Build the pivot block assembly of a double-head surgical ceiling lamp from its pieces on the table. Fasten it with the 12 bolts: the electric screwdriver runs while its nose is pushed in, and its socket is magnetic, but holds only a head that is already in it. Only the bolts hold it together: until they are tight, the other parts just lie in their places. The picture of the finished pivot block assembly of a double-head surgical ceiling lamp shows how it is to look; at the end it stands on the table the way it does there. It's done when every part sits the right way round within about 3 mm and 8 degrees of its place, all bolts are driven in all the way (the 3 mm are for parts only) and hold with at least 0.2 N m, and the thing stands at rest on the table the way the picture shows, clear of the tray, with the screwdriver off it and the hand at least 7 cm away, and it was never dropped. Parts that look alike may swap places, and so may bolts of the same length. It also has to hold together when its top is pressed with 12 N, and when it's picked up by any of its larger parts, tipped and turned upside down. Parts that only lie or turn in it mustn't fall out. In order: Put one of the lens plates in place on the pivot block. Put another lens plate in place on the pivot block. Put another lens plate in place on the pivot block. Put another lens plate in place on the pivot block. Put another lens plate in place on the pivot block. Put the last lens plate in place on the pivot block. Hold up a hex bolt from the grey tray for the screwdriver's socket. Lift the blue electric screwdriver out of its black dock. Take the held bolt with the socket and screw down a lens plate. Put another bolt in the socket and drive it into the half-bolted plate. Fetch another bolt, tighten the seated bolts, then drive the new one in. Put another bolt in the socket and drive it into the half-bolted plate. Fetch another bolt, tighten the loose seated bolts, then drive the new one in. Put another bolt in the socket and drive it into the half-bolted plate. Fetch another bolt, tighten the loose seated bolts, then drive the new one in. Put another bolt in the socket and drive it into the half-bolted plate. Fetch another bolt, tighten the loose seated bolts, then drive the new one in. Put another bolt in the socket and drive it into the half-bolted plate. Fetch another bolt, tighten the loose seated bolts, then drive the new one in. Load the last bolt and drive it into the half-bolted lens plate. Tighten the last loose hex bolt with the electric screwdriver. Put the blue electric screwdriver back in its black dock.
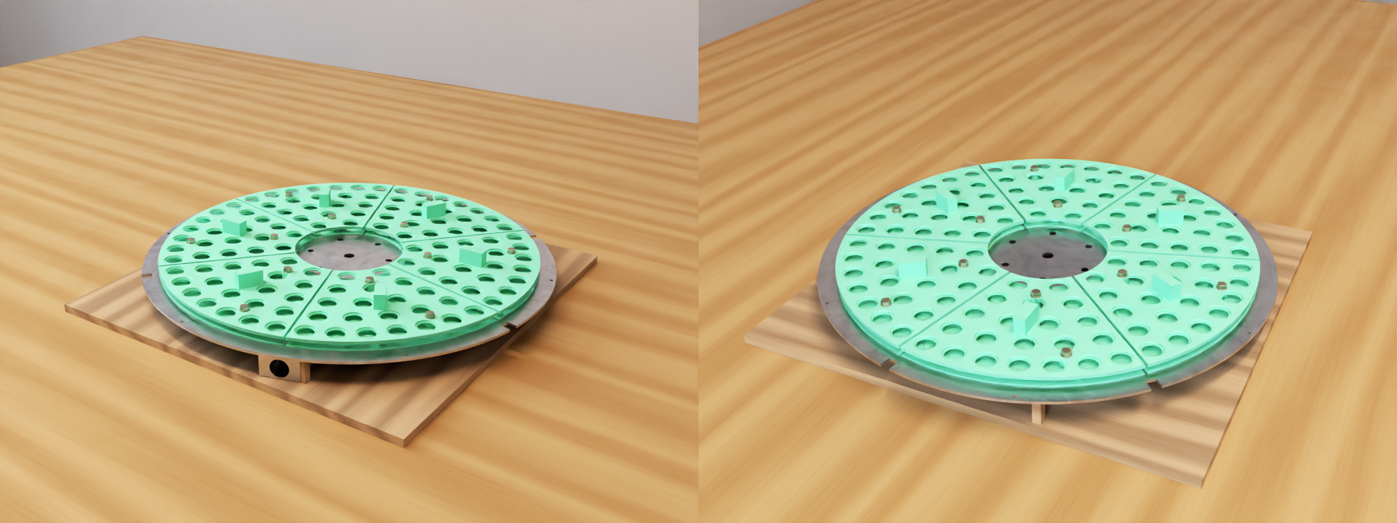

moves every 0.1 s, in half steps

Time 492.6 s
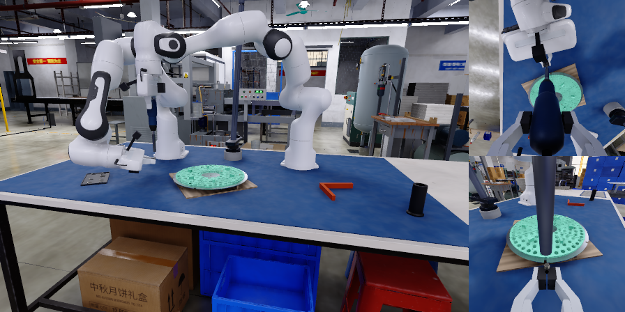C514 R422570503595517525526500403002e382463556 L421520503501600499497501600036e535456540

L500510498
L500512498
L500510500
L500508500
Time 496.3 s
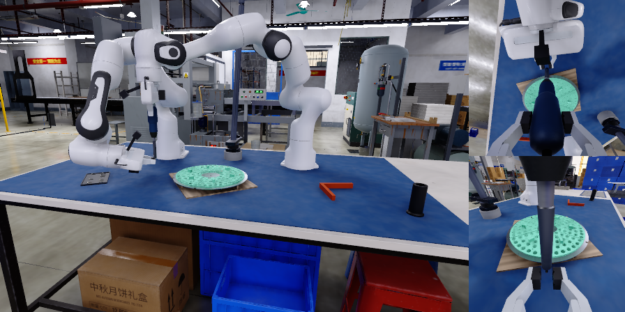C514 R422570503595517525526500403014e382463556 L421526503501600500485501599036e535456540

L498480500500508500500
L498480500500508500500
L500484500500510500500
L502486500500510500500
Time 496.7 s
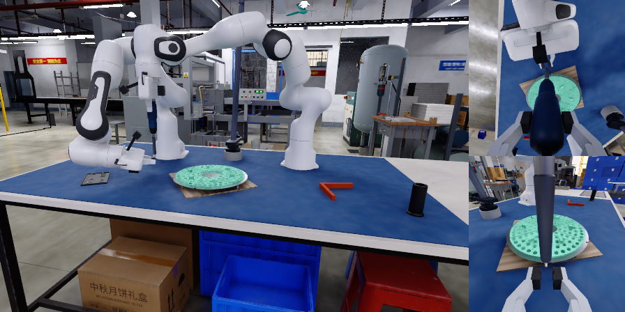C514 R422570503595517525526500403014e382463556 L421522503501600500493501600036e535456540

L502488500500508500500
L500490500500506500500
L498494500500504500500
hold
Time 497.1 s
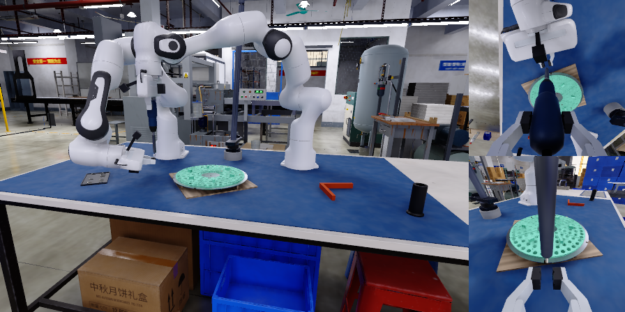C514 R422570503595517525526500403014e382463556 L421520503501600500497500600036e535456540

hold
hold
hold
hold
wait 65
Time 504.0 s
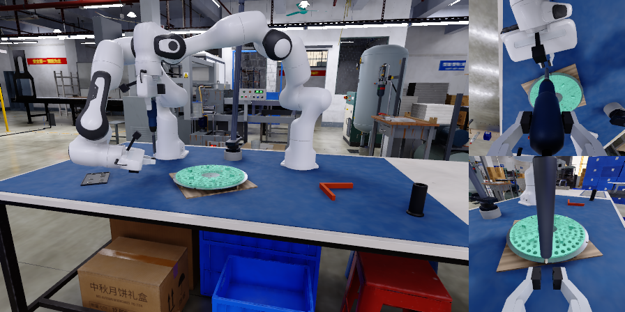C514 R422570503595517525526500403014e382463556 L421521503501600500497500600036e535456540

hold
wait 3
R500500500500500500496
R493500498499500502500 L511498502
R483502496497500505500 L526498504e527480500
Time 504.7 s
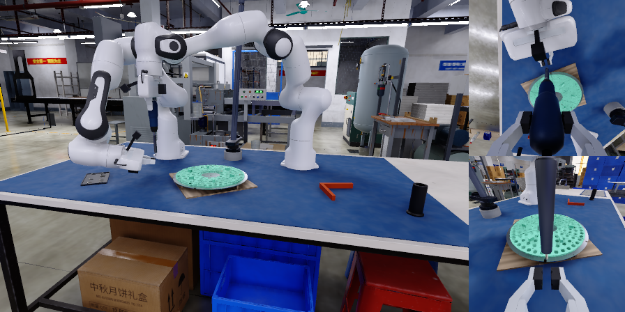C514 R421570503595518525526500403010e382463556 L423521503501600499497501600036e536455540

R463504491497498511500 L551498508
R444508489495496520500 L577502512
R440508492492492525500 L594508514
R449510502490484527500 L600520515
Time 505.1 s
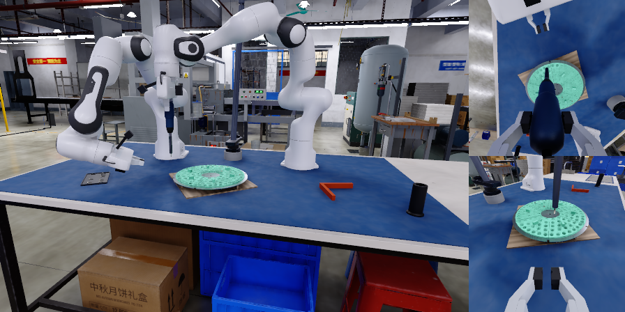C514 R411571502591531527529500404010e382461558 L437522505500600499497501600036e548445545

R457512510491480529500 L600526515
R460510512489478530500 L600526515
R458508512486478528500 L600524515
R460508512486476526500 L600524515
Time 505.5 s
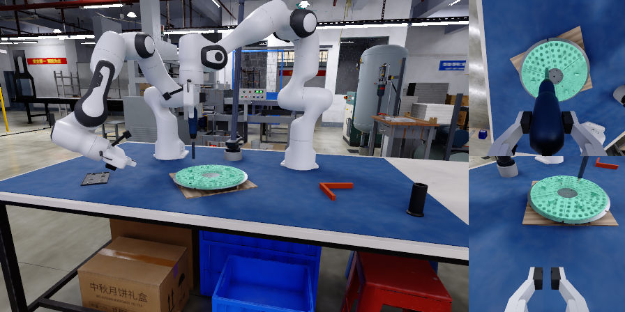C514 R400574504576553538545499411010e385457560 L461528509500600500497500600036e560435558

R460510512486478526500 L598524515
R460510512484478527500 L596524514500500498500
R460508512484478527500 L587522512
R460508512481476525500 L575518511
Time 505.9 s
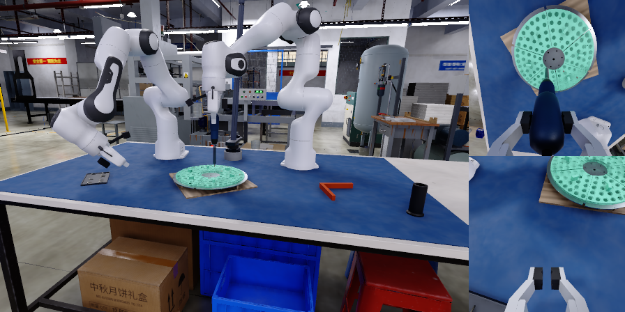C514 R391576507558570542559500419010e388453563 L481534511500600500497501600036e568432574

R460510512481478525500 L554522510
R459508510481478523500 L535528508
R459508510479478524500 L520528505
R459508510479478522500 L511520503
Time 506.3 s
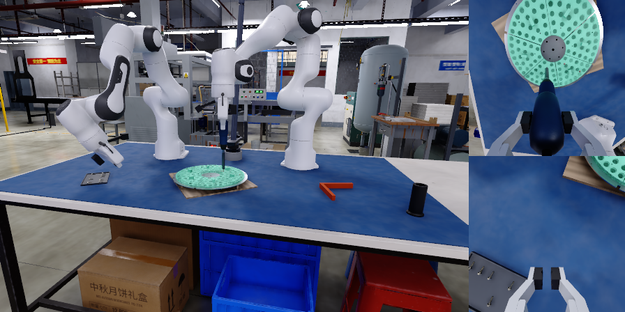C514 R382577509538584538571499430010e391449567 L488540512501600499497501600036e570431578

R459508510478478520500 L506512501
R457510510476478520500
R459508510476478520500
R461508509476478518500
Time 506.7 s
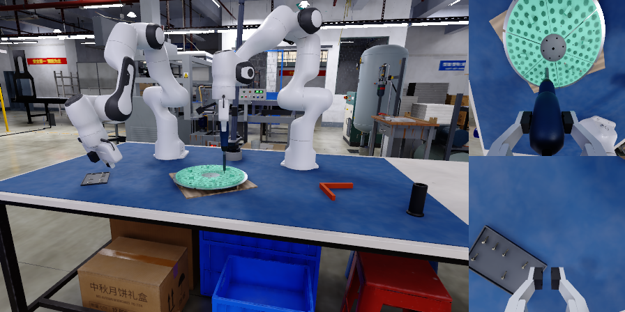C514 R373579511520594528582499443010e393445572 L489541512501600500497500600036e570431577

R463512509473478517500
R465516508473478517500
R469522508475480514500
R476526504476482512500
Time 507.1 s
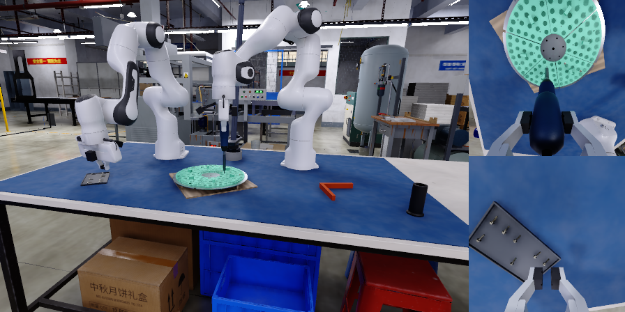C514 R366583513506599512590499457010e393443575 L489541513501600499497501600036e570431577

R484528502480484509500
R490524502482486509500
R493518504487490505500
R496512501493494504500
